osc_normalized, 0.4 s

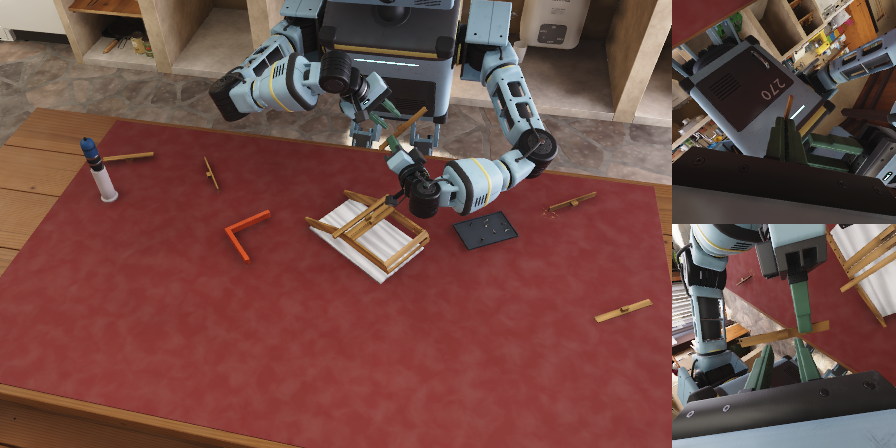R 367 42 312, -32 55 -77, 39 -67 -64, 30. L 375 55 246, -87 -49 2, 33 -55 76, 2. Base. Camera 1556 206 1241, -65 -17 -74, -22 97 -3

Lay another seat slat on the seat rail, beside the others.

[-0.041, 0.111, -0.122, -0.010, 0.035, 0.000, 0.46, 0.000, 0.000, 0.000, 0.000, 0.000, 0.000, 1.00, 0.000, 0.000, 0.000]
